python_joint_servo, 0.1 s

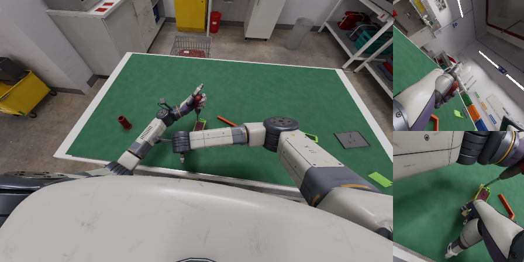R joints 59 3 -102 102 36 -90 104, 348 105 27, -27 0 -96, 96 2 -27, 72, tips 15 -13 123, 15 106 124, 7 44 74, -10 40 66, -22 39 60. L joints 13 18 -23 86 129 -42 -10, 533 15 204, -16 -97 20, -98 15 -10, 0, tips 65 -96 79, 21 -38 79, 5 -34 73, -11 -28 63, -28 -41 74. Torso joints 722. Base. Head 9 60. Camera 116 10 657, 49 8 -87, 15 -99 0
right.servo_j([1.024, 0.053, -1.772, 1.779, 0.627, -1.569, 1.809])
right.gripper.move(0.072)
right.move_thumb(0.015, -0.013, 0.123)
right.move_index(0.015, 0.106, 0.124)
right.move_middle(0.007, 0.044, 0.074)
right.move_ring(-0.010, 0.040, 0.066)
right.move_little(-0.022, 0.039, 0.060)
left.servo_j([0.229, 0.314, -0.409, 1.504, 2.257, -0.734, -0.178])
left.gripper.move(0.000)
left.move_thumb(0.065, -0.096, 0.079)
left.move_index(0.021, -0.038, 0.079)
left.move_middle(0.005, -0.034, 0.073)
left.move_ring(-0.011, -0.028, 0.063)
left.move_little(-0.028, -0.041, 0.074)
torso.move(0.722)
base.move(0.000, 0.000, 0.000)
head.move(0.151, 1.047)

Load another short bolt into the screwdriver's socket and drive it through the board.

left.servo_j([0.228, 0.316, -0.410, 1.503, 2.255, -0.735, -0.180])
left.move_thumb(0.064, -0.096, 0.080)
left.move_index(0.022, -0.038, 0.075)
left.move_middle(0.005, -0.035, 0.069)
left.move_ring(-0.011, -0.028, 0.061)
left.move_little(-0.028, -0.042, 0.072)
head.move(0.148, 1.046)
